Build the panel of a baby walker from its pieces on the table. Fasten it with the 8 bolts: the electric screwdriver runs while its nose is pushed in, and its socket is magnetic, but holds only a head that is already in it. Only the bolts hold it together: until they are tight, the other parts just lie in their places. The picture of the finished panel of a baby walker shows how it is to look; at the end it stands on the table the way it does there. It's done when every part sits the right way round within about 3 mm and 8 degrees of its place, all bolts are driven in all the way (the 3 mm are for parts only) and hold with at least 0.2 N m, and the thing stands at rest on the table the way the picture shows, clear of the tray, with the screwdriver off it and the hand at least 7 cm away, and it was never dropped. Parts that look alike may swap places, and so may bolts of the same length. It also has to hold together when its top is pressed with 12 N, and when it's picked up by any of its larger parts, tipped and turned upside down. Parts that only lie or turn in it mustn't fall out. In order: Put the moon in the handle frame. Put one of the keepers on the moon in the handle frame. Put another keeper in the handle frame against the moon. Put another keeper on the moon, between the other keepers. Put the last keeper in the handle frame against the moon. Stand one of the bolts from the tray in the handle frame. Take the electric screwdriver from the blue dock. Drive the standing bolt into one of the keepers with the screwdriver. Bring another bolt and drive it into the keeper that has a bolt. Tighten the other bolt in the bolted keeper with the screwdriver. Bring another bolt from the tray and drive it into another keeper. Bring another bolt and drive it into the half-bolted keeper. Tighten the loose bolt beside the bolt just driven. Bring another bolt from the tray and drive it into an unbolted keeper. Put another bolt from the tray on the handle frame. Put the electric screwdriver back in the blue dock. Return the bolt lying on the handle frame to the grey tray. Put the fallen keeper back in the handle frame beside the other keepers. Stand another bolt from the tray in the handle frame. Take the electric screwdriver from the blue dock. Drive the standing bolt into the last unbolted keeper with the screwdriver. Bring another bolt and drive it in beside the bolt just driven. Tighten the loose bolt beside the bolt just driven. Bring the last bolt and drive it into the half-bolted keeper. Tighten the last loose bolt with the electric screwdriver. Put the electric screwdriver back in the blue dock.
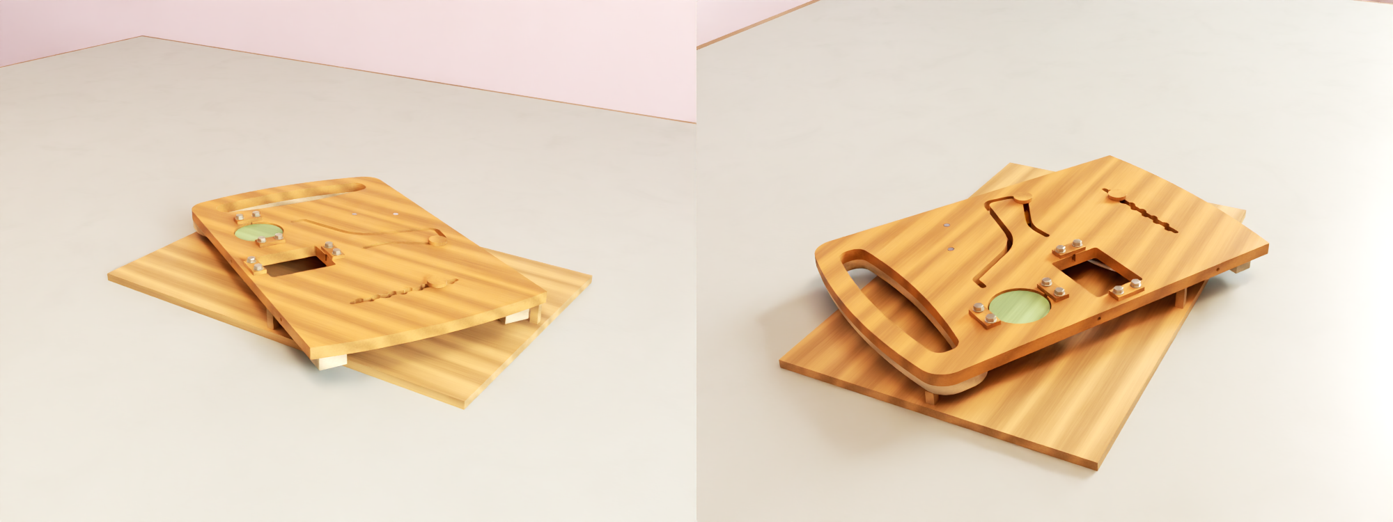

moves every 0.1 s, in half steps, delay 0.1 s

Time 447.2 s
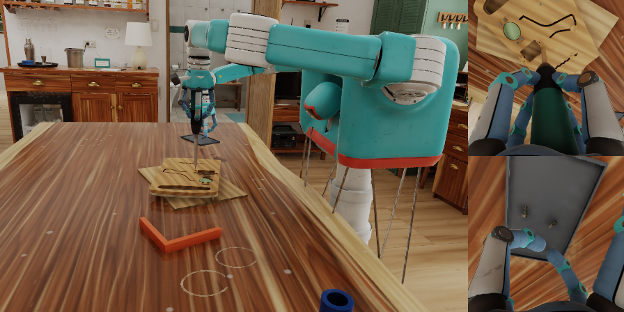C517 R470589619501600497599500514007t500490611i596500609m500510611r408500612e536516641 L472548506498600506401499486020t500518622i517500622m500483622r483500622e503497437

Lt501474483i465501474m505534475r538501462
L502496499t501474483i465501474m505534475r538501462
Lt501474483i465501474m505534475r538501462
Lt501474483i465501474m505534475r538501462
Lt501474483i465501474m505534475r538501462
Lt501474483i465501474m505534475r538501462
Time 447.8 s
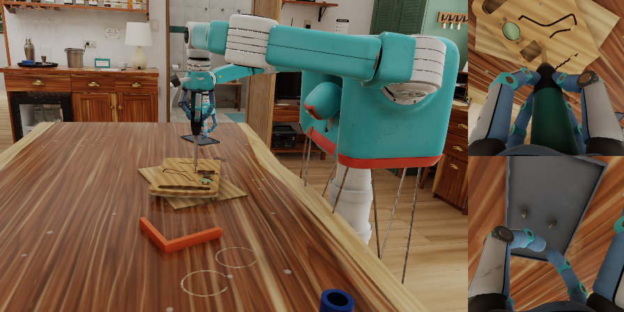C517 R470589619501600497599500514007t500490611i596500609m500510611r408500612e536516641 L472549506498600506401499486020t500518622i517500622m500483622r483500622e503497437

Lt501474483i465501474m505534475r538501462
Lt501474483i465501474m505534475r538501462
Lt501474483i465501474m505534475r538501462
Lt501474483i465501474m505534475r538501462
Lt501474483i465501474m505534475r538501462
Lt501474483i465501474m505534475
Lt501474483i465501474m505534475
Lt501474483i465501474m505534475
Lt501474483i465501474m505534475
Lt501474483i465501474m505534475
Lt501474483i465501474m505534475
Lt501474483i465501474m505534475
Lt501474483i465501474m505534475
Lt501474483i465501474m505534475
Lt501474483i465501474m505534475
Lt501474483i465501474m505534475
Lt501474483i465501474m505534475
Lt501474483i465501474m505534475
Lt501474483i465501474m505534475
Lt501474483i465501474m505534475
Lt501474483i465501474m505534475
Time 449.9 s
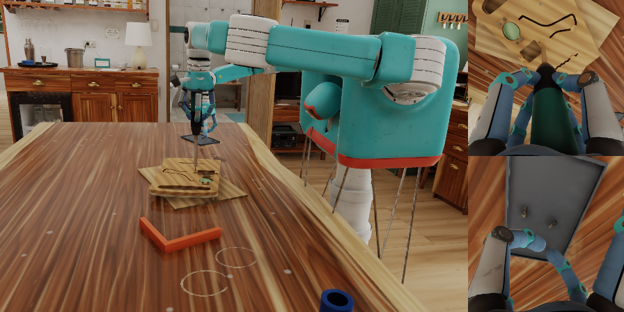C517 R470589619501600497599500514007t500490611i596500609m500510611r408500612e536516641 L472549506498600506401499486020t500518622i517500622m500483622r483500622e503497437

Lt501474483i465501474m505534475
Lt501474483i465501474m505534475
Lt501474483i465501474m505534475
Lt501474483i465501474m505534475
Lt501474483i465501474m505534475
L502496499t501474483i465501474m505534475r538501463
L502498499t501474483i465501474m505534475
L502498499t501474483i465501474m505534475
L502498499t501474483i465501474m506534475
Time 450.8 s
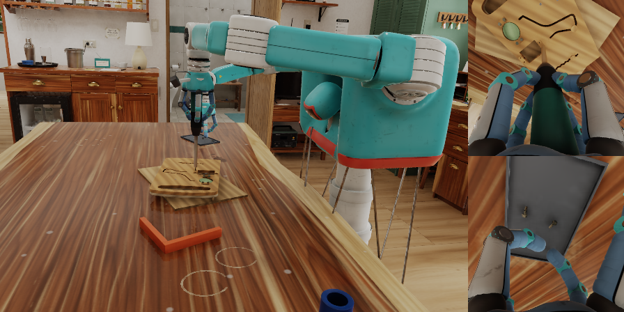C517 R470589619501600497599500514007t500490611i596500609m500510611r408500612e536516641 L472550506498600506401499486020t500518622i517500622m500483622r483500622e503497437

L502498499t501474483i465501474m506534475
Lt501474483i465501474m506534475
Lt501474483i465501474m506534475
Lt501474483i465501474m506534475
Lt501474483i465501474m506534475
Lt501474483i465501474m506534475
Lt501474483i465501474m506534475
Lt501474483i465501474m506534475
Lt501474483i465501474m506534475
Lt501474483i465501474m506534475
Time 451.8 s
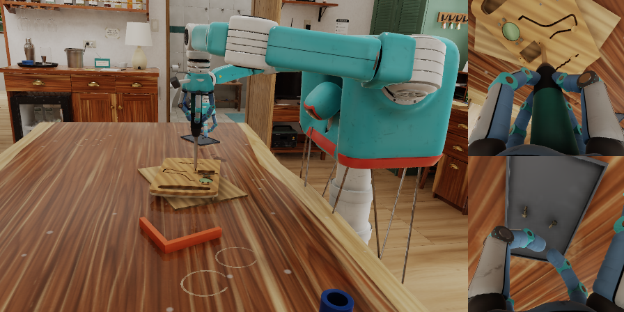C517 R470589619501600497599500514007t500490611i596500609m500510611r408500612e536516641 L472550506498600507401499486020t500518622i517500622m500483622r483500622e503498437

L502496499t501474483i464501473m506534475
L503498501t501474483i464501473m506534475
L503500501t501474483i465501474m506534475
L502500499t501474483i465501474m506534475
L504500499t501474483i465501474m506534475
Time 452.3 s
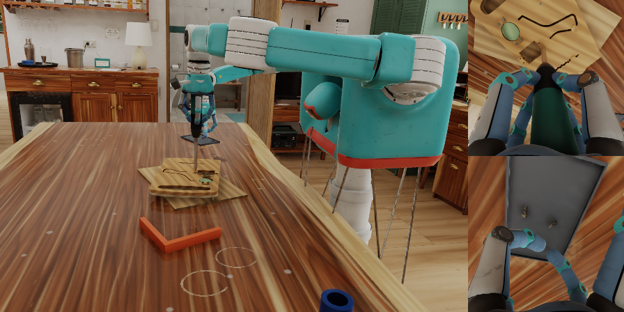C517 R470589619501600497599500514007t500490611i596500609m500510611r408500612e536516641 L472551506498600506401499486020t500518622i517500622m500483622r483500622e503498437

Lt501474483i465501474m506534475
L506500500t501474483i465501474m506534475
L508500499t501474483i465501474m506534475
L506498500t501474483i465501474m506534475
